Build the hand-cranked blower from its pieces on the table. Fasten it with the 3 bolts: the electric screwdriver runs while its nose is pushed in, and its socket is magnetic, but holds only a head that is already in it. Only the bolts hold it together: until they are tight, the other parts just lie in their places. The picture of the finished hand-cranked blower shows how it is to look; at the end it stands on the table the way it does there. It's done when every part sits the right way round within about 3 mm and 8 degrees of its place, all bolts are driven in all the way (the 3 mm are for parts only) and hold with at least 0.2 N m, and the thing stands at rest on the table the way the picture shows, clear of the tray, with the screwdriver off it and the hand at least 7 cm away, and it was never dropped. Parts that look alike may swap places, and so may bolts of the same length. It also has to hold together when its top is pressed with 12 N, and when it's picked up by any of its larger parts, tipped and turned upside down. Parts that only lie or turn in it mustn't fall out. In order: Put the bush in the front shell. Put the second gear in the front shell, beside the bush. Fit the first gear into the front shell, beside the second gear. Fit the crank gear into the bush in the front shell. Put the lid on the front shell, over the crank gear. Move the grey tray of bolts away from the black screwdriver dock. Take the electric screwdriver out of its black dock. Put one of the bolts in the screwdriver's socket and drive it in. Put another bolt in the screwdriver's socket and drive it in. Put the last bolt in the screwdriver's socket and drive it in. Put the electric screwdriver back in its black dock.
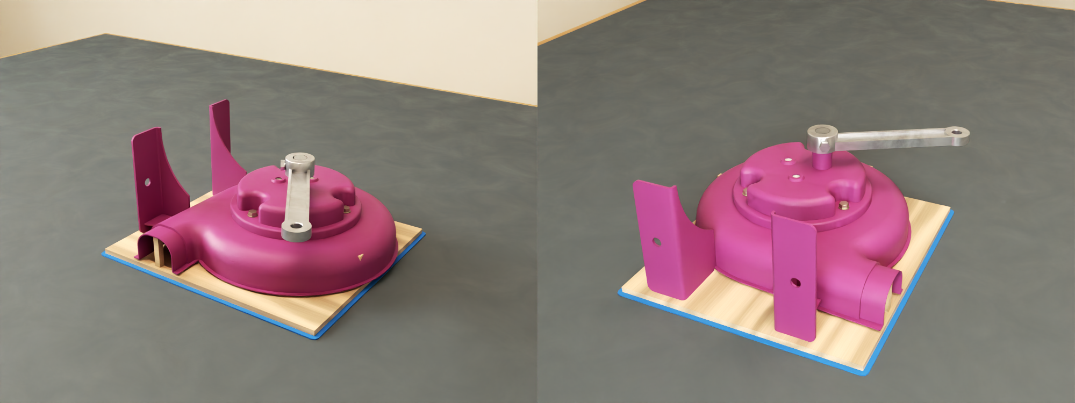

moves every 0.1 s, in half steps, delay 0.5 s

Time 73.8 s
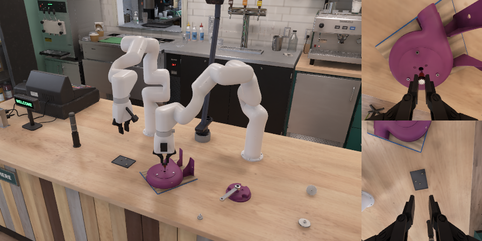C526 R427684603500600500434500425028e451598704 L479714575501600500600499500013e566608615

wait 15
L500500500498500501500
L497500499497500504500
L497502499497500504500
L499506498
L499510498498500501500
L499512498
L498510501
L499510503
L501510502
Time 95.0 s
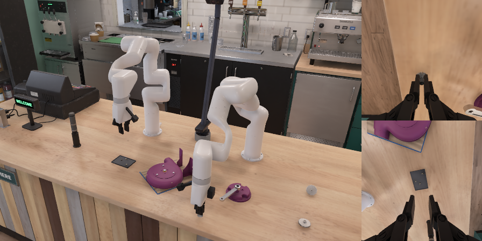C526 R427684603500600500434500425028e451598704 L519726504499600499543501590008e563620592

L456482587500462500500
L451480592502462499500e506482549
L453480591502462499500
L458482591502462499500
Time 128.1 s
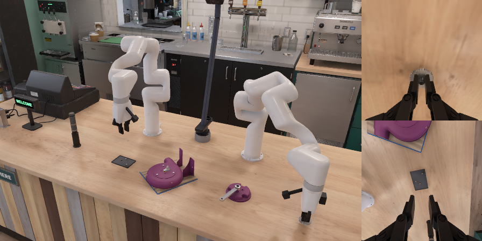C526 R427684603500600500434500425028e451598704 L627726494500600500533500594013e589615580

L411478545500528500500
L415480545502528499500
L414480546502528499500
L406482550503530501500
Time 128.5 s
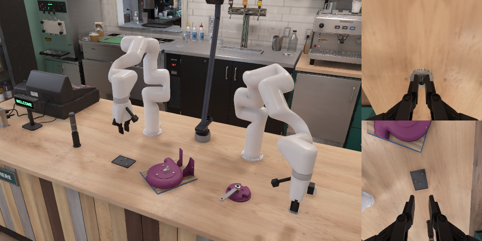C526 R427684602500600500434500425028e451598704 L612718502500600500548500588013e589607593

L403482547500530500500
L407484547500528500500
L406488545503528501500
L406490545503530501500
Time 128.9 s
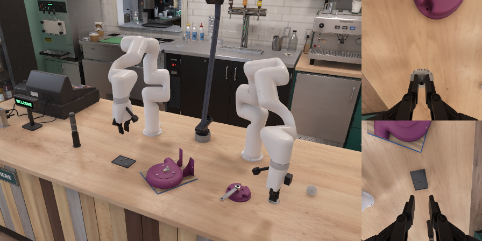C526 R427684603500600500434500425028e451598704 L593714512500600500565500576013e593602605

L406492548500530500500
L407490547500528500500
L404490549500528500500
L401486548500528500500
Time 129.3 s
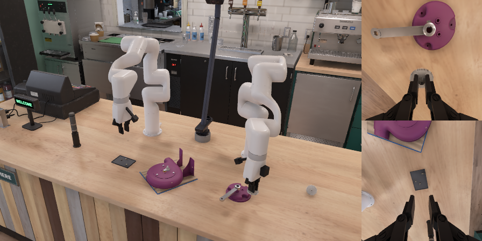C526 R427684603500600500434500425028e451598704 L573711522500600500580500560013e597599612

L403492547501530502500
L407496543501530502500
L408496544502530499500
L409490546500528500500
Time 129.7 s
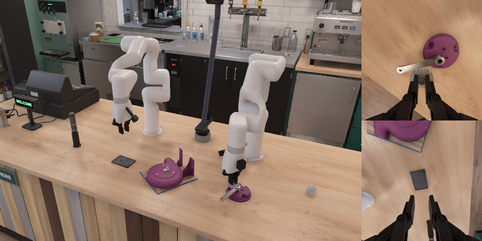C526 R427684603500600500434500425028e451598704 L552708532500600500591500541013e597599615

L410494548500528500500
L405496551501530502500
L402498554500530500500
L406496550500528500500
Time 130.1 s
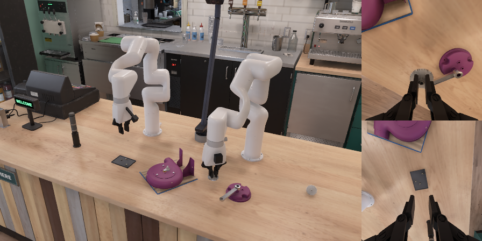C526 R427684603500600500434500425028e451598704 L531707543500600500598500519013e592599615

L408498549500528500500e452514503
L407502547501530502500
L406506550500530500500
L411508545500526500500
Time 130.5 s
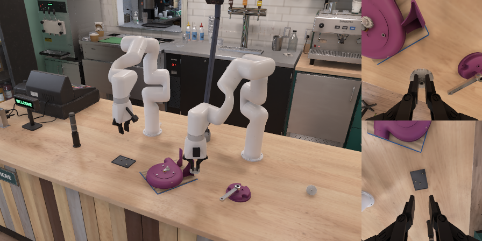C526 R427684603500600500434500425028e451598704 L511706553500600500600500497013e585601615

L431520537499520503500
L459534517499512503500
L481542503500506500500
L489540501
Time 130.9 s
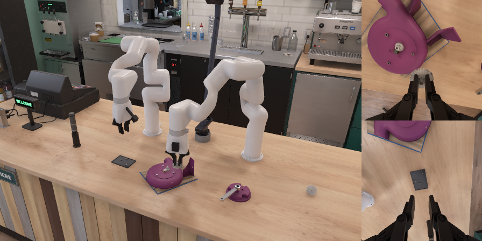C526 R427684603500600500434500425028e451598704 L490706564501600500597499476013e574604615

L496528497
hold
L500500500
hold
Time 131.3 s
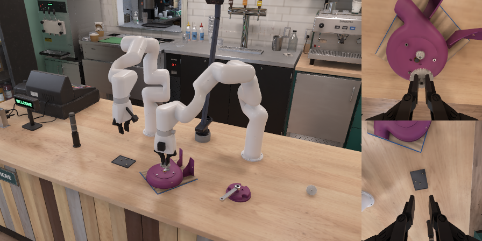C526 R427684603500600500434500425028e451598704 L480712569501600500594499465013e566609614

hold
hold
hold
hold
hold
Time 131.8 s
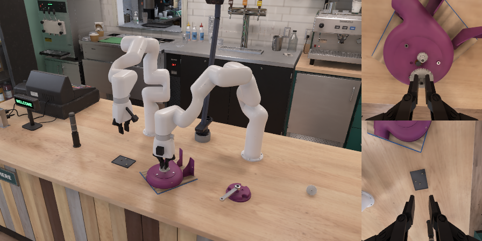C526 R427684603500600500434500425028e451598704 L479716569501600500594500465013e564610614

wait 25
L500502500
L503506501
L503510501
L503512501498502501500
L501510502
L502510504
L499508503
L503510501
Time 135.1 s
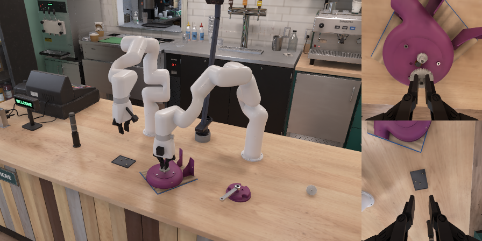C526 R427684603500600500434500425028e451598704 L479717569501600500594499465013e564610614

L503508501e497502506
L502508499
L503510501
L502510499
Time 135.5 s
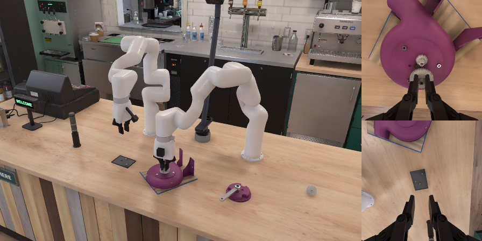C526 R427684603500600500434500425028e451598704 L480719570500600499593500464013e563610614

L500510500
L500500500
hold
hold
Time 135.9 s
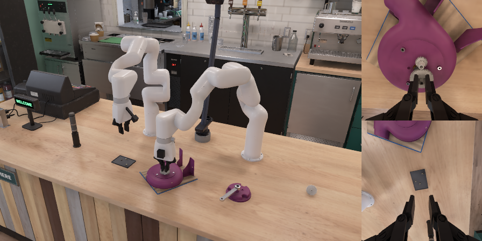C526 R427684603500600500434500425028e451598704 L480721570500600499593500464013e563611615

hold
hold
hold
hold
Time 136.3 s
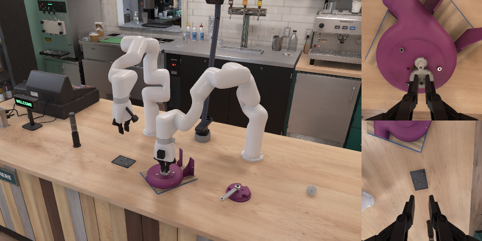C526 R427684603500600500434500425028e451598704 L480721570500600499593500464013e563611614

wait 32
L500500500501494502500
L500502500503486501500
L501502502
L499504503500500500500
L500504504500506500500
L500504504500510500500
L500504504
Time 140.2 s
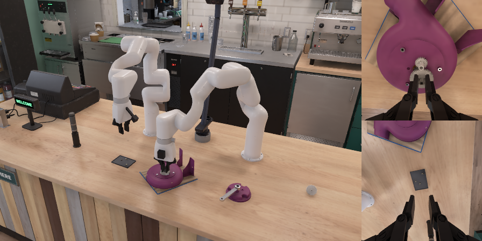C526 R427684603500600500434500425028e451598704 L480721570500600500595500469013e563611614

hold
L501502502
L501502502
hold
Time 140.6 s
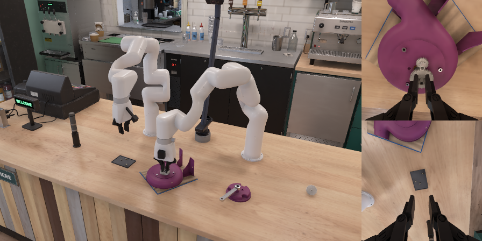C526 R427684603500600500434500425028e451598704 L480721570499600500594501466013e563611614

hold
hold
hold
hold
Le514498470
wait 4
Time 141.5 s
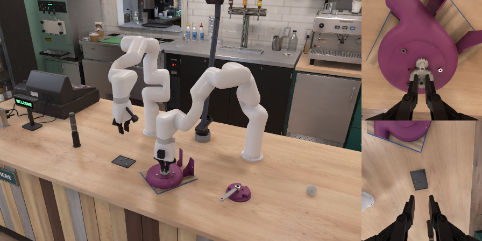C526 R427684603500600500434500425028e451598704 L480721570499600500594501465013e563611614

hold
hold
hold
hold
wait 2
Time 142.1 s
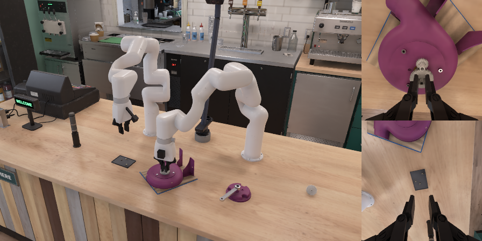C526 R427684603500600500434500425028e451598704 L480721571500600500594501465013e565610611

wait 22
L502502499
L502502499499500498500
hold
L500500500
hold
hold
hold
hold
hold
hold
Le508500485
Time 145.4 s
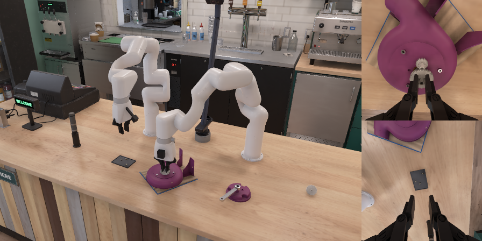C526 R427684603500600500434500425028e451598704 L480721571500600500594500465013e564610611

hold
hold
hold
hold
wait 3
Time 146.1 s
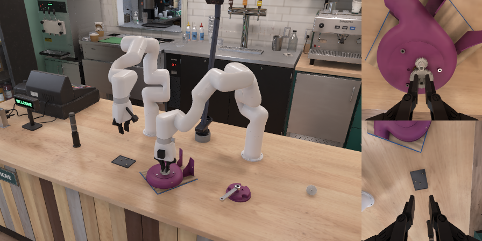C526 R427684603500600500434500425028e451598704 L480721571500600500594500465013e565610609

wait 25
L501502497502500499500
hold
L502504499
hold
hold
hold
hold
hold
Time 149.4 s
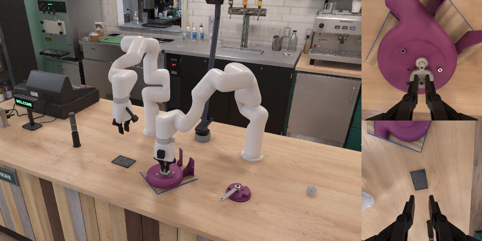C526 R427684603500600500434500425028e451598704 L480721570500600500594500465013e565611608

hold
hold
Le504502486
hold
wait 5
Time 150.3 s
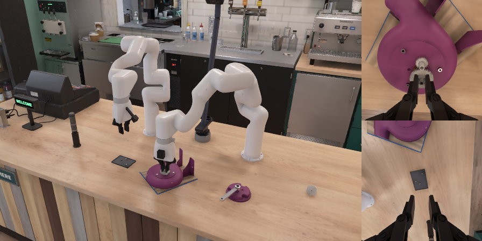C526 R427684603500600500434500425028e451598704 L480721570501600500594500465013e566611607

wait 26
L501504502
L501504502501500497500
hold
hold
L501504502
hold
hold
hold
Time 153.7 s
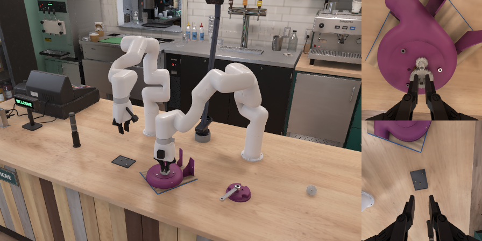C526 R427684603500600500434500425028e451598704 L480721570501600501594499465013e565611607

hold
hold
Le504502486
hold
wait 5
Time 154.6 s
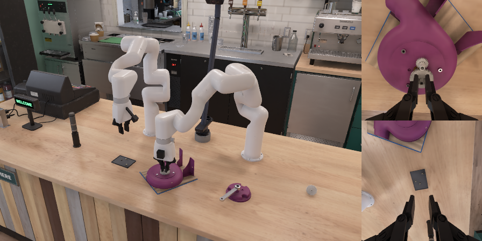C526 R427684603500600500434500425028e451598704 L480721570501600500594499465013e566611605

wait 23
L501504502502500499514
L501504502502500499511
L500504500500500500500
hold
hold
hold
hold
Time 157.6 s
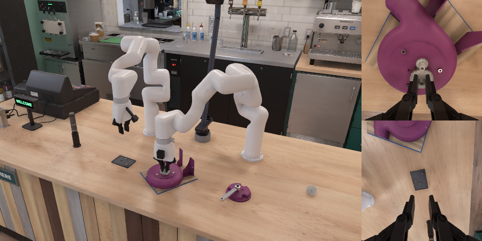C526 R427684603500600500434500425028e451598704 L480722571502600501594499465022e566611605

hold
hold
hold
hold
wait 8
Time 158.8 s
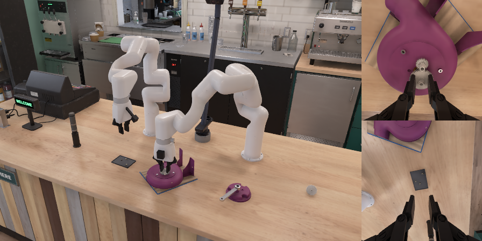C526 R427684603500600500434500425028e451598704 L480722571502600501594499465024e566611605

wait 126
L502500499
L501498497499500503500
hold
hold
L498498501500500500476
hold
hold
hold
hold
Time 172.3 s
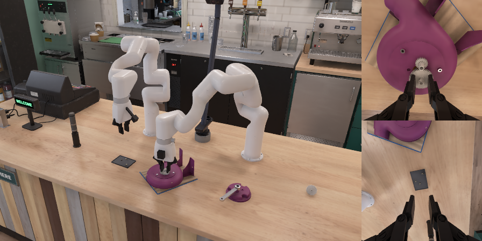C526 R427684603500600500434500425028e451598704 L480722570501600501594500465024e566611605

hold
hold
hold
hold
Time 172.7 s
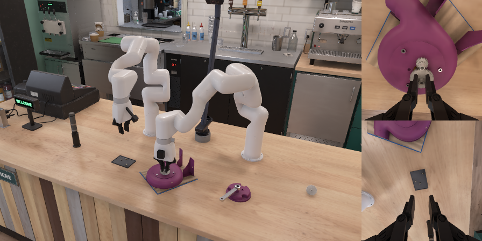C526 R427684603500600500434500425028e451598704 L480722570501600501594500465014e566611605

hold
hold
hold
hold
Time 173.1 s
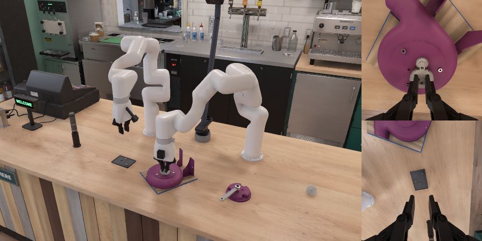C526 R427684603500600500434500425028e451598704 L480722570501600501594500465013e566611605

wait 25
L500502500498500501500
hold
L502504499
hold
hold
hold
hold
hold
hold
hold
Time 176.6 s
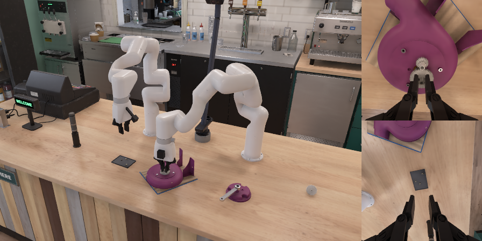C526 R427684603500600500434500425028e451598704 L480722570500600500594500465013e567611605

Le503502489
hold
hold
hold
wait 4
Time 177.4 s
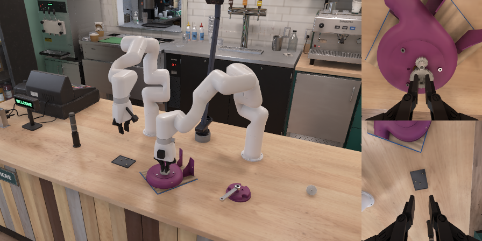C526 R427684603500600500434500425028e451598704 L480722570500600500594500465013e567611604

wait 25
L501504502499500503500
hold
hold
L501502502
hold
hold
hold
hold
hold
hold
Le503502489
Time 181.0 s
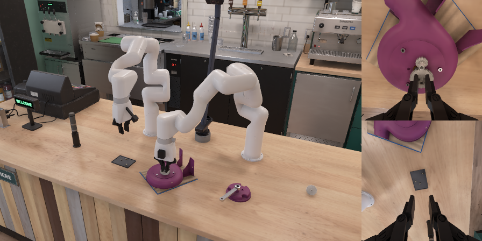C526 R427684603500600500434500425028e451598704 L480722570499600499594501465013e568610604

hold
hold
hold
hold
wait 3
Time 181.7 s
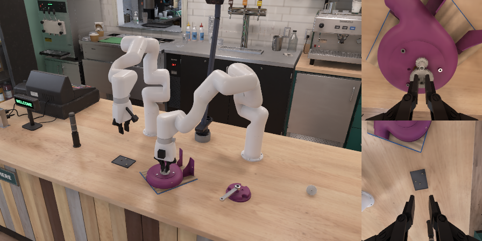C526 R427684603500600500434500425028e451598704 L480722570499600499594501465013e568610603

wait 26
L500502500503500501500
hold
hold
hold
hold
hold
hold
hold
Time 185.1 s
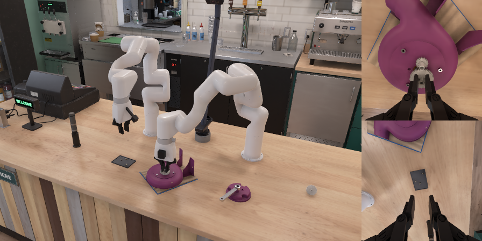C526 R427684603500600500434500425028e451598704 L480722570498600501594502465013e568611603

hold
hold
Le504502491
hold
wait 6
